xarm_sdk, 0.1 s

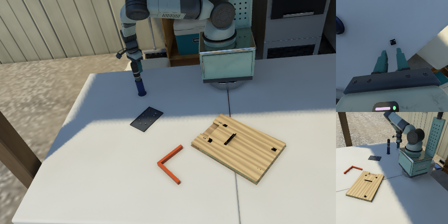R -86 -503 813, 0 0 -100, -67 -74 0, 27. Camera 1205 -51 1654, -72 -19 -67, -10 98 -16
arm.set_servo_cartesian([-86.2, -502.9, 812.9, -179.8, -0.1, -42.3])
arm.set_gripper_position(242)

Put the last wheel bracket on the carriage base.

arm.set_servo_cartesian([-85.7, -503.4, 810.0, -179.8, 0.0, -42.4])
